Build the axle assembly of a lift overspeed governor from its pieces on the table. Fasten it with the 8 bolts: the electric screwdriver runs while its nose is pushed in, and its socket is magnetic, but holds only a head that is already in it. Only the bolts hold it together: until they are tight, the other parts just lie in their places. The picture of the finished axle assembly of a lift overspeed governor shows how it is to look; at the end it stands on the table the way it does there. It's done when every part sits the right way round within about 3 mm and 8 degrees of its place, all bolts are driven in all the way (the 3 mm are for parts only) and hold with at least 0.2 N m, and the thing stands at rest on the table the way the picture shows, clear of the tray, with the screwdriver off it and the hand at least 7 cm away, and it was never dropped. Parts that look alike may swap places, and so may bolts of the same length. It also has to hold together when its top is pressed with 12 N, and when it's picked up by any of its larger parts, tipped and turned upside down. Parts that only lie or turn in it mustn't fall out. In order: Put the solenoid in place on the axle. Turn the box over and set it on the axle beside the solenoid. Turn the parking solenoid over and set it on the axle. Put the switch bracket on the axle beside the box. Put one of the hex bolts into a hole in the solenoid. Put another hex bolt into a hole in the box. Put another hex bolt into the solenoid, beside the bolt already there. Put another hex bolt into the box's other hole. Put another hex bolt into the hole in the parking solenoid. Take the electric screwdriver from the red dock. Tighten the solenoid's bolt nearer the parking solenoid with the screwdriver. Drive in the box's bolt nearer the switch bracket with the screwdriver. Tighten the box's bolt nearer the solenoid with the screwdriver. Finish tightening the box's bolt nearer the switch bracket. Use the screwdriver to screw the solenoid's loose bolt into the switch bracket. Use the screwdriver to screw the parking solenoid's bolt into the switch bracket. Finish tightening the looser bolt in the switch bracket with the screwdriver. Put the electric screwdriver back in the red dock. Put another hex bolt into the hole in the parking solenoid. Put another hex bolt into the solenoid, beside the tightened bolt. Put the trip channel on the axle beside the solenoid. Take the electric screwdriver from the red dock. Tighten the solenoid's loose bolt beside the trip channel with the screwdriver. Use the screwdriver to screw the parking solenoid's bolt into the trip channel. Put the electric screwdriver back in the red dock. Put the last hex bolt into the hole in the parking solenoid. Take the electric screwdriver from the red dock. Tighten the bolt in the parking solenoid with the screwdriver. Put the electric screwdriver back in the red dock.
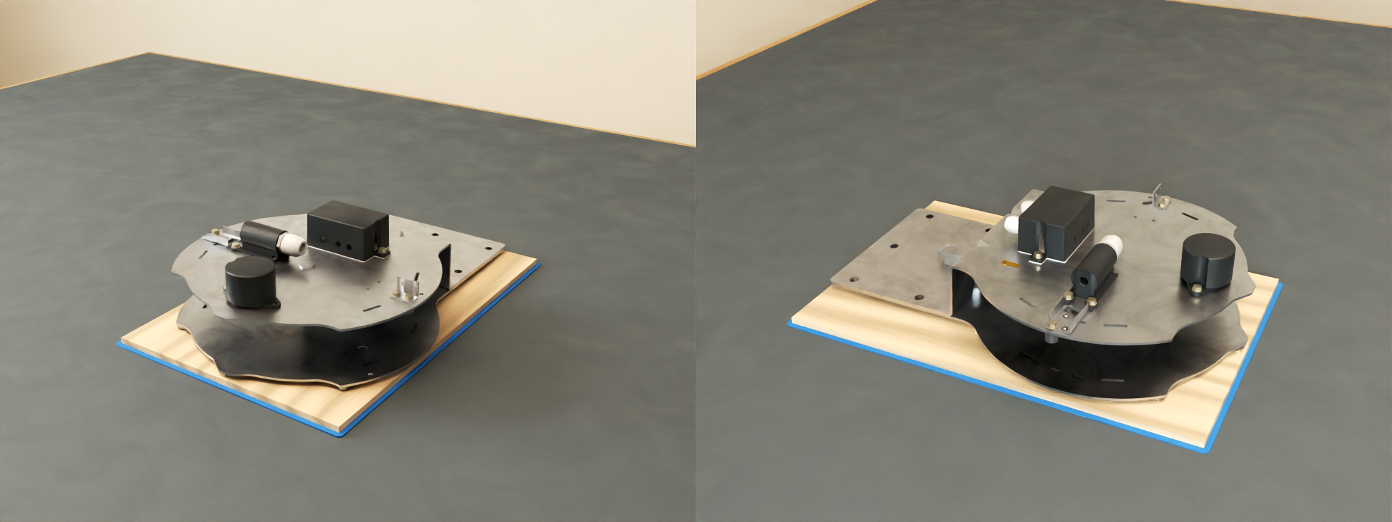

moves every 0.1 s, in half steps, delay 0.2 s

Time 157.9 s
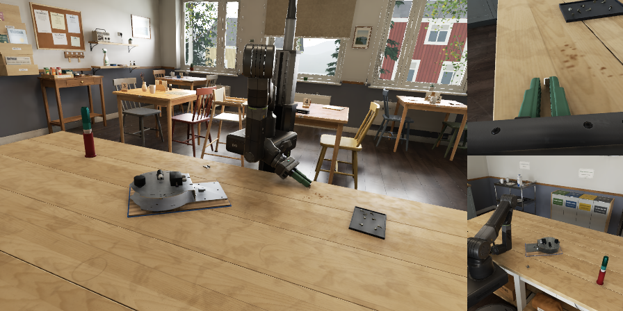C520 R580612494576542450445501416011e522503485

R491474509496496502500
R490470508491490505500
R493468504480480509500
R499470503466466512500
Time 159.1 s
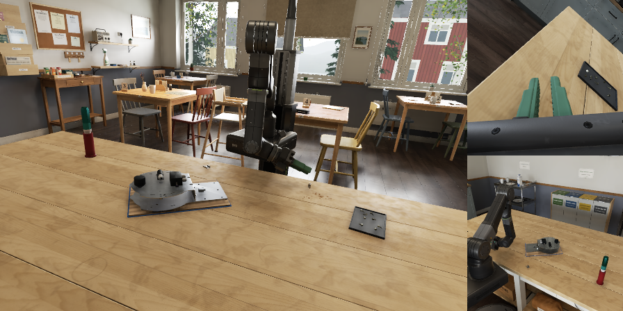C520 R579599495591535480508437423014e523485495

R503492501449454507503
R502492499448454506500
R502494499447452504500
R502494499448452501500
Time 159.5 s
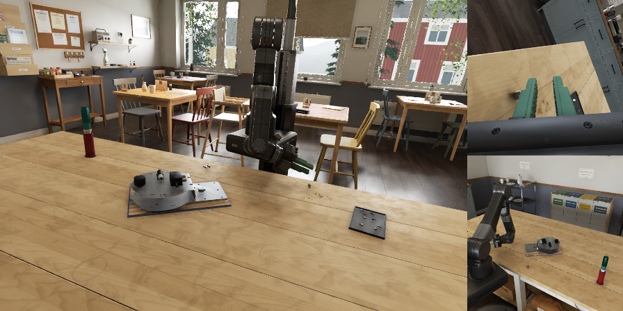C520 R579598494593536498533414460020e527482496

R502496499450452500503
R502498499449452498500
R499500498449452498500
R499500498450452496500
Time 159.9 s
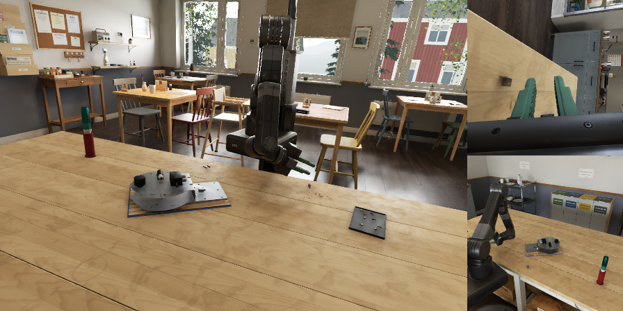C520 R580597493590540517539408509023e533480497

R499498498451450495504
R499500498451450495500
R498502496451450495500
R499504498452448492500
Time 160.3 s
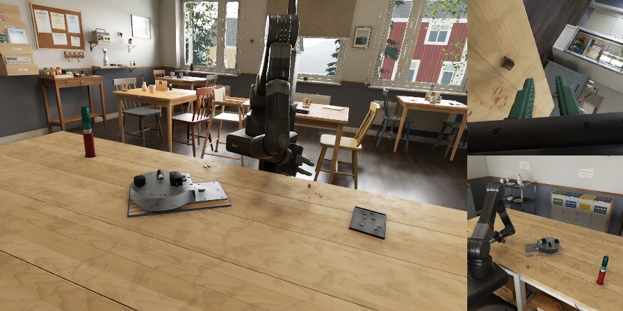C520 R579597492582546533524419554027e538479498

R497504499454448491500
R496506497456446490500
R497508495458446489504
R497508495458446489500
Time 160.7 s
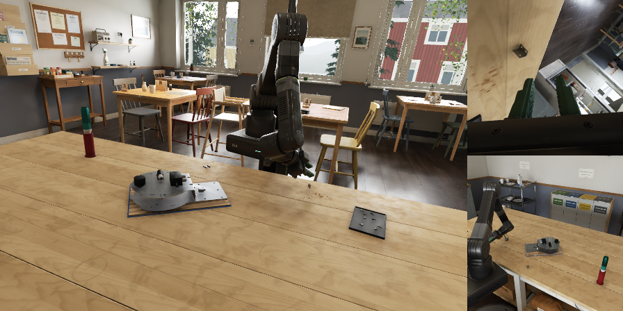C520 R579598491570555545492443582027e545478499

R495510496458444489500
R494510494459442488500
R496514493462442489500
R497518495463442491497
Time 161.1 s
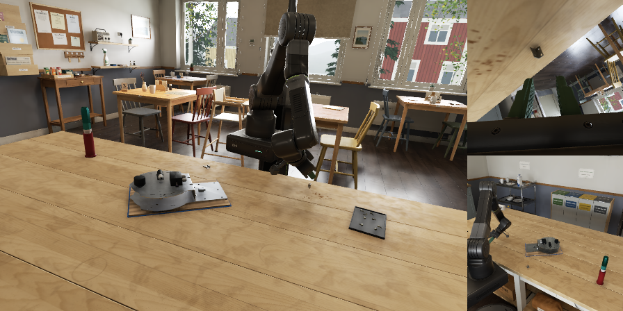C520 R578600489555565552453472584031e551477500

R499522498467448491500
R500526500476460493500
R500528504486474496500
R502526508495488498500
